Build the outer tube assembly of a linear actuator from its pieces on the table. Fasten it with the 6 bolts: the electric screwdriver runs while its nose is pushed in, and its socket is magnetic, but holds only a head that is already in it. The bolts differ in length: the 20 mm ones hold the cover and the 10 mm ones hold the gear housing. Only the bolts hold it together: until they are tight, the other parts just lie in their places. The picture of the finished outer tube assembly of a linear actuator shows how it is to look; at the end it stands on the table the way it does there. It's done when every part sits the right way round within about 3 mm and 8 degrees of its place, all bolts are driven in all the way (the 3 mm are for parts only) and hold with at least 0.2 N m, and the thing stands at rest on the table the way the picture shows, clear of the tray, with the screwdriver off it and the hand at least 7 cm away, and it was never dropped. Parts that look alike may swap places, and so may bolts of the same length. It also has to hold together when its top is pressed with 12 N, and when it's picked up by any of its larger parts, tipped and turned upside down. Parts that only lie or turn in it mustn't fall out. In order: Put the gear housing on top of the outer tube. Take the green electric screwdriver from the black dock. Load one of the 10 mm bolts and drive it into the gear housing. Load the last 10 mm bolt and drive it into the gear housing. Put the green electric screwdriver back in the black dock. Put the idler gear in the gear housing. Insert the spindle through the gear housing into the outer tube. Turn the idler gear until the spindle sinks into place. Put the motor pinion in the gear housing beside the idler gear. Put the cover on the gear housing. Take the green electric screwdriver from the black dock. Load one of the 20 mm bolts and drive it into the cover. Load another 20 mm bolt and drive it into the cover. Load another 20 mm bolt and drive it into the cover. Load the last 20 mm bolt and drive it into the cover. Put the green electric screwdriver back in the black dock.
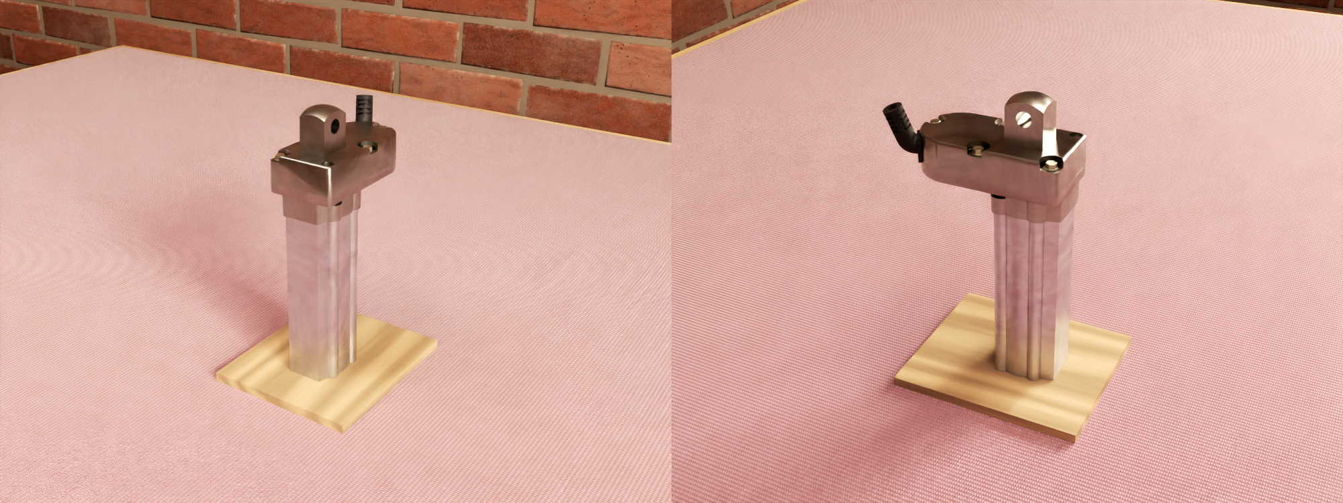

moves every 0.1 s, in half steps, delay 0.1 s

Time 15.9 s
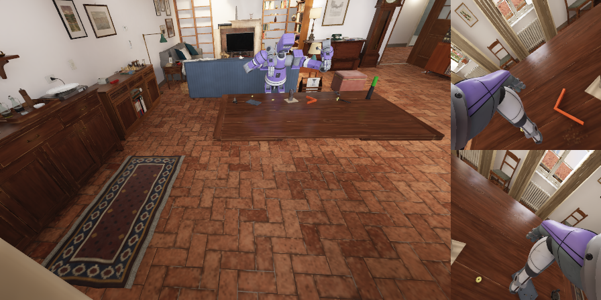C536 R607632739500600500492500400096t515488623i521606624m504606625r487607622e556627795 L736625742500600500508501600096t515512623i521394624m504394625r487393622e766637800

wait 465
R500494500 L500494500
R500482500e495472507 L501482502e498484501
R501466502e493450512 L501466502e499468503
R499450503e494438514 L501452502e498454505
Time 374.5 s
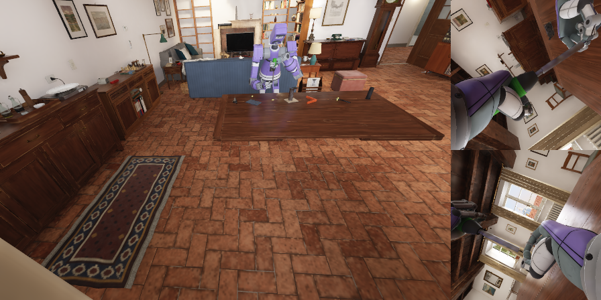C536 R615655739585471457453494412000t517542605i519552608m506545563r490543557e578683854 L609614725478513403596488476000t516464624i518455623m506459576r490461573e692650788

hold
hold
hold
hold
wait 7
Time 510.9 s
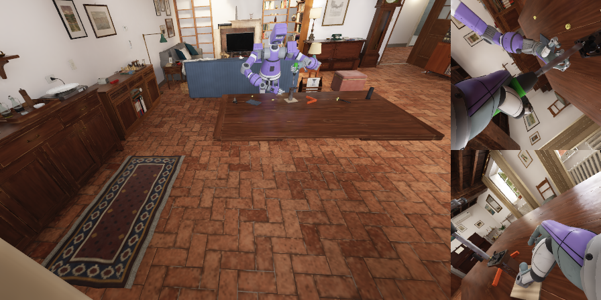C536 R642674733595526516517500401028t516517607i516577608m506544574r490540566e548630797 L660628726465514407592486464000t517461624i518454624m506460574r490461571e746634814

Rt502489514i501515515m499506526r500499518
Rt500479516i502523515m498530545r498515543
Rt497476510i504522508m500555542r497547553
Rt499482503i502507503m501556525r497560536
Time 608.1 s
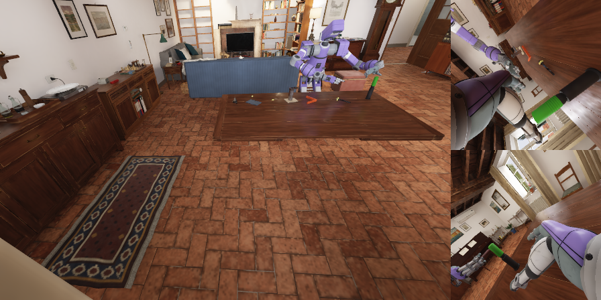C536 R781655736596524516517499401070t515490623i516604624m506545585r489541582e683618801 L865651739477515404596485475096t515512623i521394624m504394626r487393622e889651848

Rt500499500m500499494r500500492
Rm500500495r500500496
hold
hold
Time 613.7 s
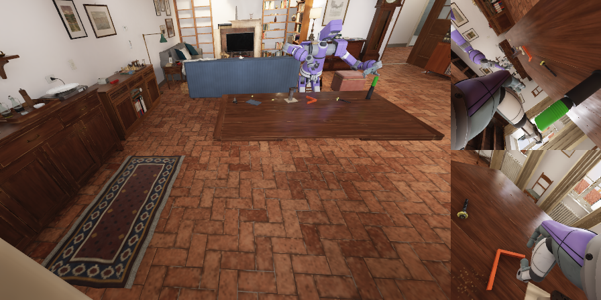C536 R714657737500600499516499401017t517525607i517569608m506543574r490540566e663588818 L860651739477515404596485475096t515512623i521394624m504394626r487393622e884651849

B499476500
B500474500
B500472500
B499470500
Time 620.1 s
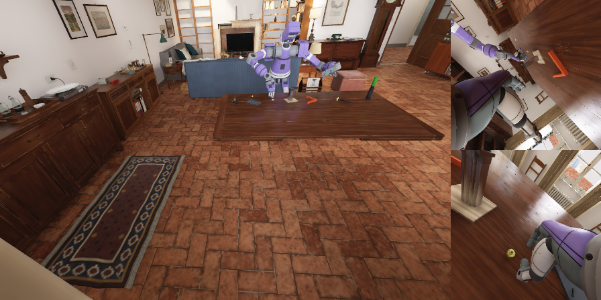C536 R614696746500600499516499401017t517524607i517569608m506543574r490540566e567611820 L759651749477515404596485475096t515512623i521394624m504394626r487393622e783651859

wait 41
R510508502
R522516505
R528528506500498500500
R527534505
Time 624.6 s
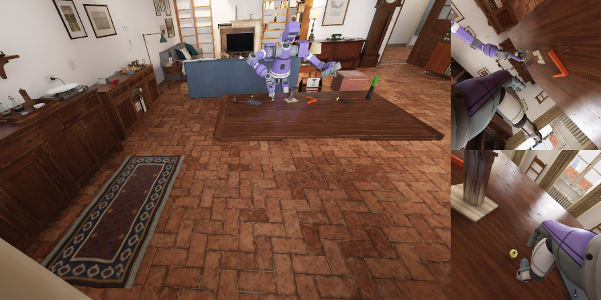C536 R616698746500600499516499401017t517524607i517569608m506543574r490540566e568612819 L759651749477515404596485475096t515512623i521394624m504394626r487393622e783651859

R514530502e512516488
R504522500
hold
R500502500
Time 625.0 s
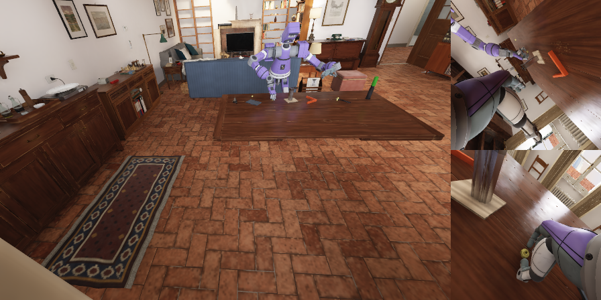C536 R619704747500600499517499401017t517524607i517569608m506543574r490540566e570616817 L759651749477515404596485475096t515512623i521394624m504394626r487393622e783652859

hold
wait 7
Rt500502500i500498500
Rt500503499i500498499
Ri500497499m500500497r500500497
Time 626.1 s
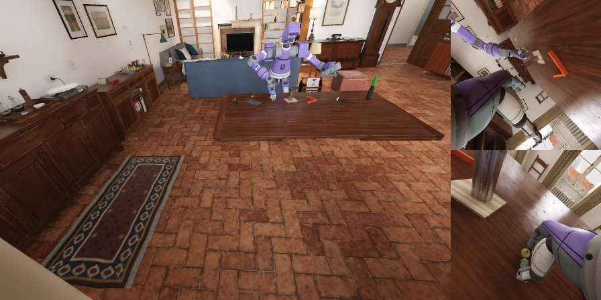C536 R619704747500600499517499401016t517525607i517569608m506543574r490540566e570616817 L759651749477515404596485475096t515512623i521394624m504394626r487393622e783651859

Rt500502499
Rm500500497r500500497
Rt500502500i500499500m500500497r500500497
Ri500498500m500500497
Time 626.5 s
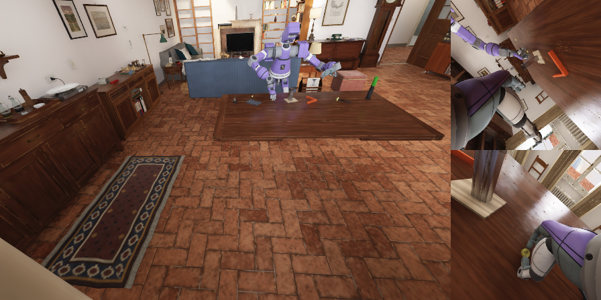C536 R619704747500600499517499401012t517528606i517566607m506543571r490540563e570616817 L759651749477515404596485475096t515512623i521394624m504394626r487393622e783651859

Rr500501498
Rt501502500i500498500m500500498
Ri500498500r500501499
hold
Rt500502500i500498500
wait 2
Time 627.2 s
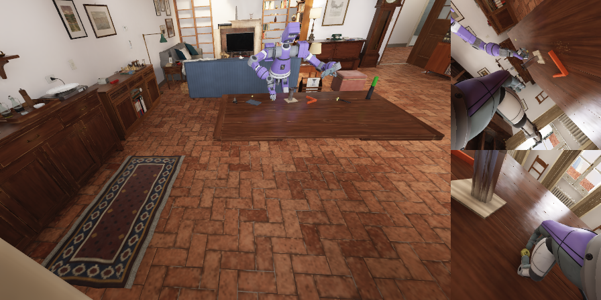C536 R619704747500600499517499401007t518531606i518563607m506543567r490542560e570616817 L759651749477515404596485475096t515512623i521394624m504394626r487393622e783651859

Rt500502499i500498499
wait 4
Ri500498500
hold
hold
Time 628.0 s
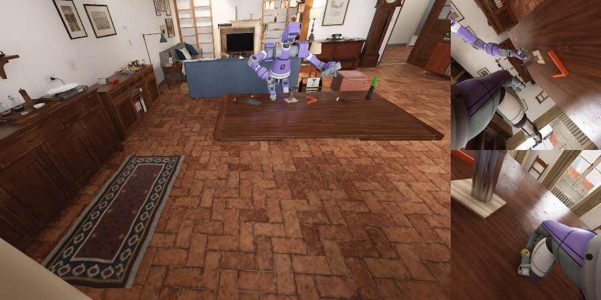C536 R619704747500600499517499401006t517532606i518562607m506543567r490542560e570616817 L759651749477515404596485475096t515512623i521394624m504394626r487393622e783651859

Rt500502499
hold
hold
hold
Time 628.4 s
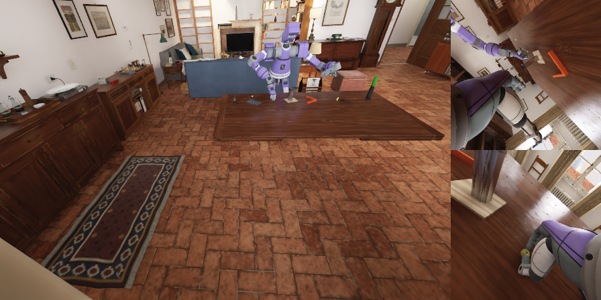C536 R619704747500600499517499401006t517532606i518562608m506543567r490542560e570616817 L759651749477515404596485475096t515512623i521394624m504394626r487393622e783651859

hold
Rt500502500
hold
Ri500497499 Li499500500m500506500r500501500
Li497500500m500531495r500520501
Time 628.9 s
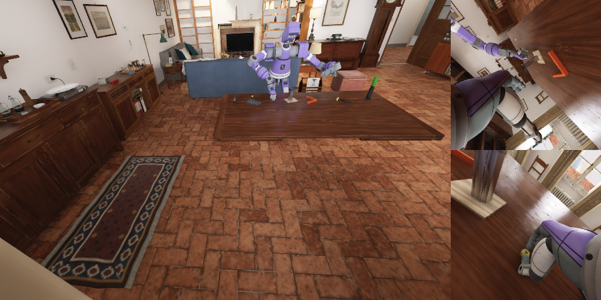C536 R619704747500600499517499401006t517532606i518562607m506543567r490542560e570616817 L759651749477515404596485475096t515512623i521394624m504394626r487393622e783651859

Li495500500m501555474r501552487
Li495500500m502551456r502563458
Lm504529459r502544447
Lm502508478r501515459
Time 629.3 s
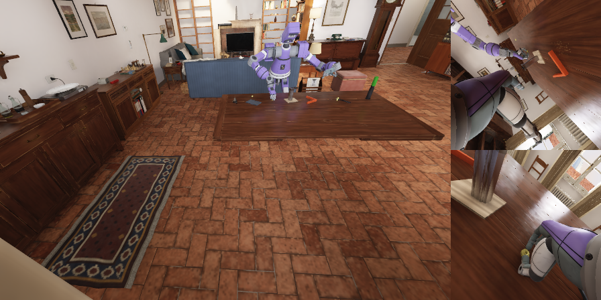C536 R619704747500600499517499401006t517532606i518562607m506543567r490542560e570616817 L759651749477515404596485475074t515512623i516395624m506452592r489455595e783651859

Lm500502490r501501483
Lm500501494r501499495
hold
hold
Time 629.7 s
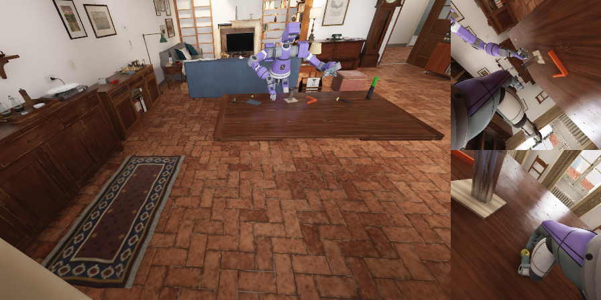C536 R619704747500600499517499401006t517532606i518562607m506543567r490542560e570616817 L759651749477515404596485475072t515512623i515394624m506456575r490460567e783651859

Lr500500499
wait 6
Rt501502499
hold
hold
hold
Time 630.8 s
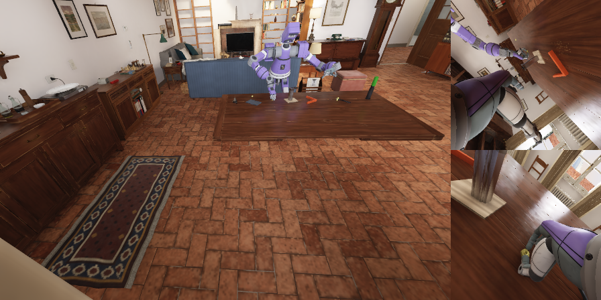C536 R619704747500600499517499401006t518532606i518562607m506543567r490542560e570616817 L759651749477515404596485475072t515512623i515394624m506456574r490460566e783651859

hold
hold
hold
hold
hold
hold
hold
hold
hold
hold
hold
hold
hold
hold
hold
hold
hold
hold
hold
hold
hold
hold
hold
hold
hold
hold
hold
Rt500502499
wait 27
L500504496503498501500
L503512487509492505500
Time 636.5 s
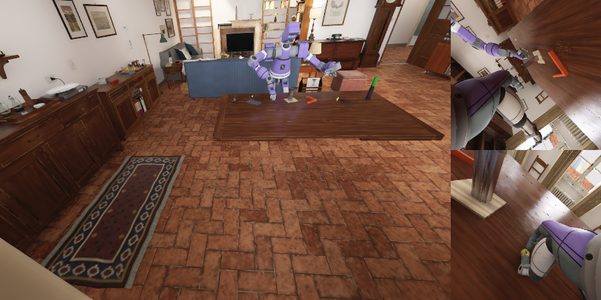C536 R619704747500600499517499401006t518532606i518562607m506543567r490542560e570616817 L759651749477515404596485475072t515512623i515394624m506456574r490460566e783651859

L507520479515484508500e495504494
L511530468520474513500
L512538461524468517500e491510487
L514540455526462521500
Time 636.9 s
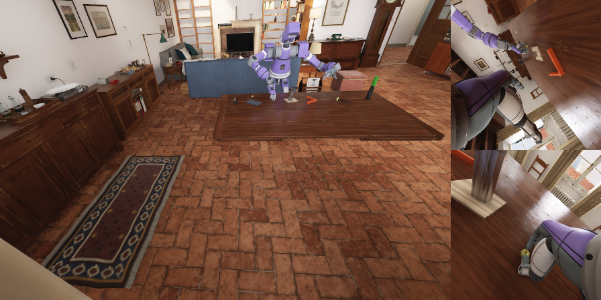C536 R619704747500600499517499401006t518532606i518562607m506543567r490542560e570616817 L761655745487524404599493485072t515512623i515394624m506456574r490460566e782652857

L514542451528458524500e488510481
L512540447525454528500
L507536445520452532500
L504530445514452538500
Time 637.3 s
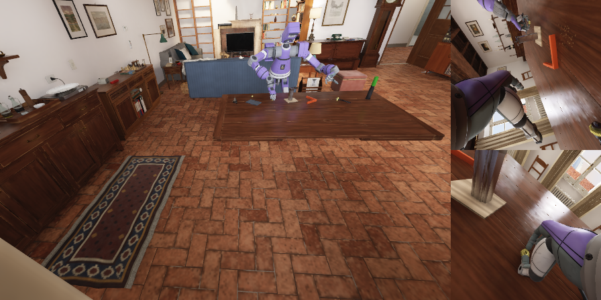C536 R619704747500600499517499401006t518532606i518562607m506543567r490542560e570616817 L764664735508541409598511514072t515512623i515394624m506456574r490460566e780654853

L498520447506458539500
L491510451500462540500e484508472
L482500455494468538500e488502475
L478490460490474538500e488502475
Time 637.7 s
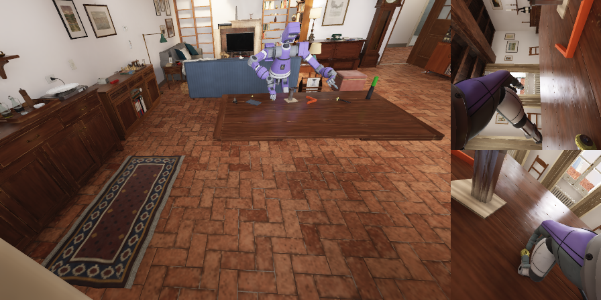C536 R619704747500600499517499401006t518532606i518562607m506543567r490542560e570616817 L765670724523551417582536544072t515512623i515394624m506456574r490460566e777656847

L473486464486482536500e488504477
L470480470485488532500e489504478
L468480476484494530500
L471482481486498525500
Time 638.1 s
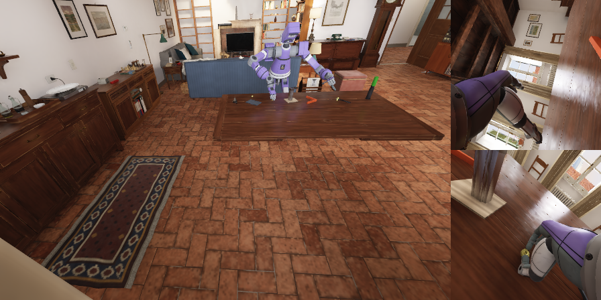C536 R619704747500600499517499401006t518532606i518562607m506543567r490542560e570616817 L759666716521549416563559551072t515512623i515394624m506456574r490460566e774657841

L476484487489500519500
L481488494493500512500
L492494497
hold
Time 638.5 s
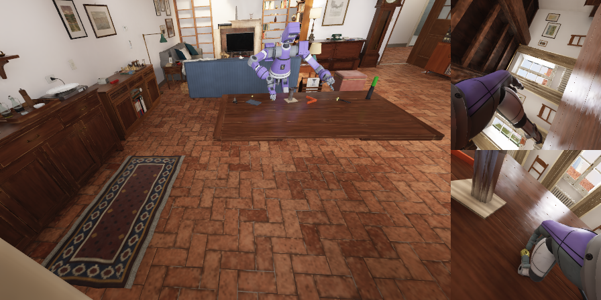C536 R619704747500600499517499401006t518532606i518562607m506543567r490542560e570616817 L754663712515545412553572545072t515512623i515394624m506456574r490460566e773657839

L500500500
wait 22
Rt499502500
hold
hold
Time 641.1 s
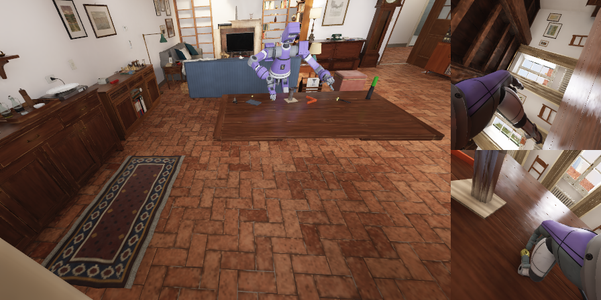C536 R619704747500600499517499401006t518532606i518562607m506543567r490542560e570616817 L754663712515545412552572545072t515512623i515394624m506456574r490460566e773657839

Rt500502499
hold
R498500501 L498500501t500494502i500508502
R498486501 L491496504500506504500t500488502i500513502
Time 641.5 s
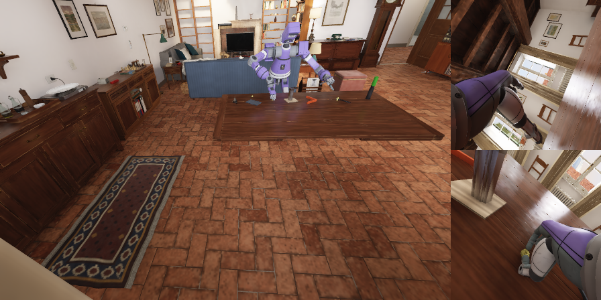C536 R619704747500600499517499401006t517532606i518562607m506543567r490542560e570616817 L754663712515545412552572545072t515512623i515394624m506456574r490460566e773657839

R500466500 L480492510499512507500t500485500i500516497
R502438499t500503499 L469486520499518512500i500512494
R506420499501500497500 L456486528499526516500t500492495i500511487
R520416499500502487500e487452511 L451484531500530518500t500492489i501511485
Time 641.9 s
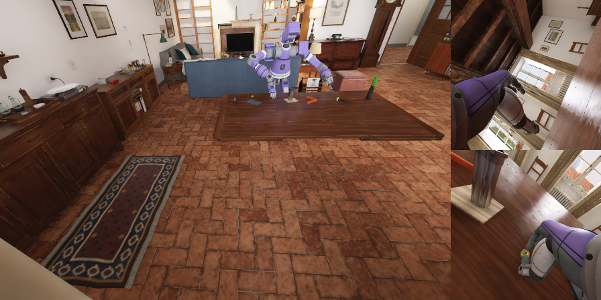C536 R619697747500600499517499401006t517532606i518562608m506543567r490542560e568612818 L749661714506545411552575541048t515497624i515413622m506456574r490460566e780648838

R537420498500502473500 L447482533501534520500t501489484i501511489
R547432495503502465500 L446482531502534521500t501491486i502510495
R548442494504504462500 L447482528502534521500t501489492i500503499
R548448498504502462500 L445484529499532521500t500492498i500502500
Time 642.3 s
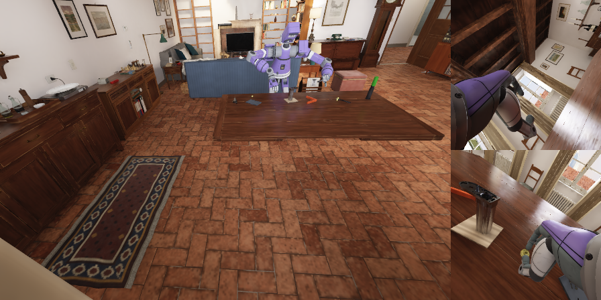C536 R627680747517599499515497401006t517532606i518562608m506543567r490542560e566604821 L737657721479543412549582529029t516485609i516426608m506456574r490460566e786636836

R549450500504500462500 L443482530499532521500t500497499i501505498r500500499
R548456503504500462500 L441482529499534521500t500495499i502511497m500500497r500500497
R549460505506500462500e500496500 L443482528499534521500t501490496i503515494
R546464506508498462500 L443484528501534520500t501487496i502513495m500500497r500500497
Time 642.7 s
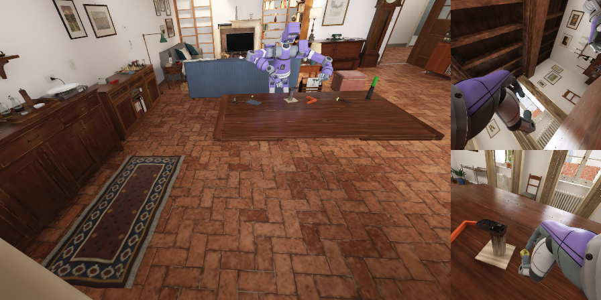C536 R638669747543590502513496401006t517532606i518562608m506543567r490542560e565603822 L724653728452537420541589517018t516478606i518433606m506456573r490460565e785633833

R544466507508498462500 L443484528501534520500t500501501i498493503m500500502r500500503
R542470508508498462500 L443484528500532522500t500506503r500500503
R539474507508496462500t501502499 L443486528500532522500
R535476507506496463500 L444484527499532521500m500500501
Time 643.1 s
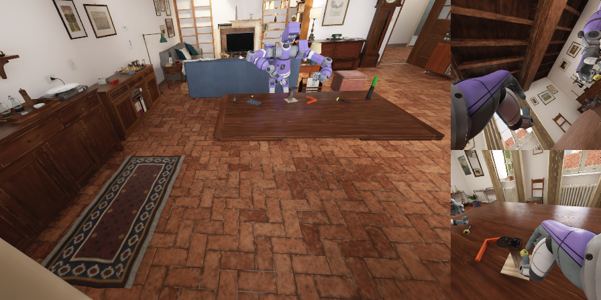C536 R649661749566575508513499401005t517532606i518562608m506543567r490542560e565605822 L710650735430528435530595508012t517473605i518435607m506456573r490460565e782635828

R530476507508498462500 L444484526499532521500m500500501
R528474506508498462500 L442484527499534521500e467510465
R526474507507498461500 L442484527499534521500
R523476506506498462500i501497499 L439484526501532520500
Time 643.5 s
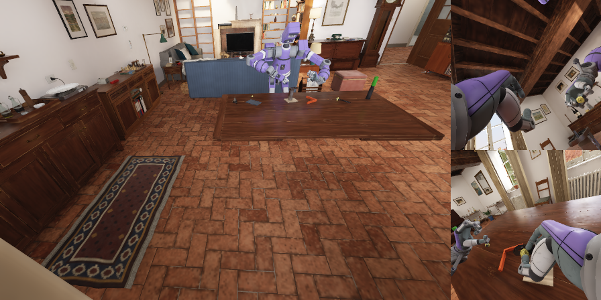C536 R656655750583555514516501401005t518532606i518562608m506543567r490542560e564616823 L697646741413516454517599502017t517476607i517431608m506456574r490460566e776638822

R521476505506498462500 L436486525501532520500
R517474503506498462500 L429484519500528518500
R512474501506498462500t500503500 L424488513498524514500
R507474501505500464500t500503500 L433494504500514509500
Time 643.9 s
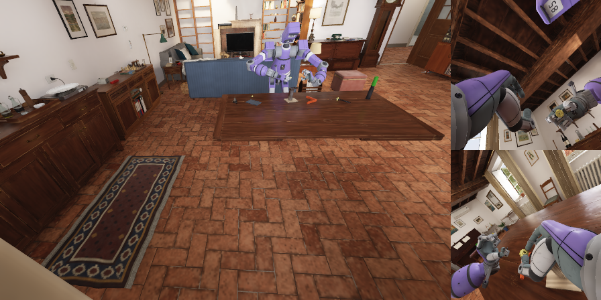C536 R661649752594529517517501402004t518533606i519560607m506543567r490542560e566631826 L683642747403503475503600500017t517476607i517431608m506456574r490460566e767642814

R507476501505500464500t500502500 L445496498
R500504500499500507500 L513500500499498498500
R498516501t500501499i500499500
hold
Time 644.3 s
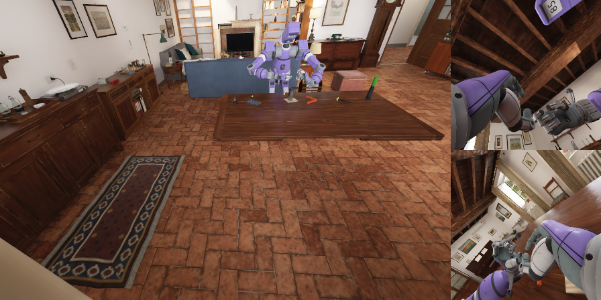C536 R662645752597514518518501402000t518536606i519559607m506543567r490542560e569638828 L674641748402499481499600499017t517476607i517431608m506456574r490460566e760644810

hold
Rt500501500i500499500
hold
Ri500499500
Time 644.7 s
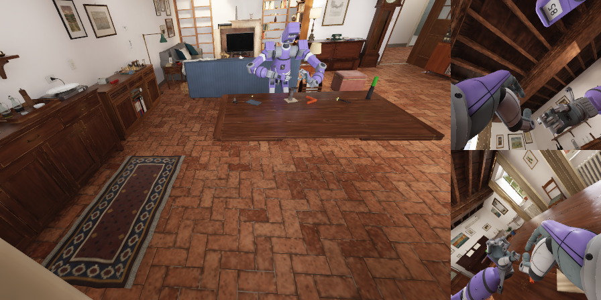C536 R662646752597519518518500402000t518537605i519558607m506543567r490542560e568636828 L677641748402500481500600499017t517476607i517431608m506456574r490460566e762644811

Rt500501500i500499500
hold
Ri500499500
Rt500501500
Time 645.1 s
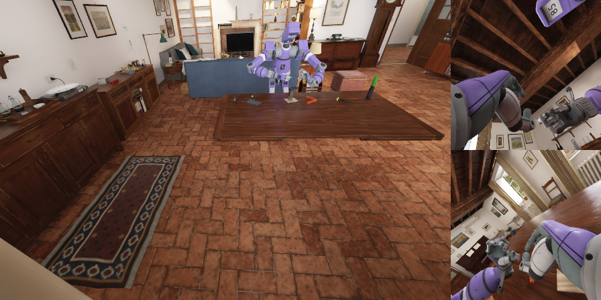C536 R662646752597519518518500402000t518538605i519557607m506543567r490542560e568636828 L677641748402500481500600499017t517476607i517431608m506456574r490460566e762644811

Ri500499500
Ri500499500
Rt500501500i500499500
Ri500499500
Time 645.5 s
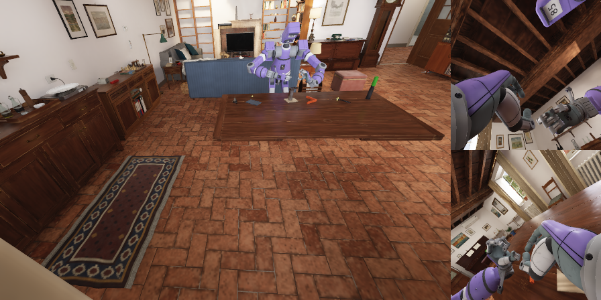C536 R662646752597519518518500402000t518538605i519556607m506543567r490542560e568636828 L677641748402500481500600499017t517476607i517431608m506456574r490460566e762644811

Ri500499500
Rt500501500i500499500
Ri500499500
hold
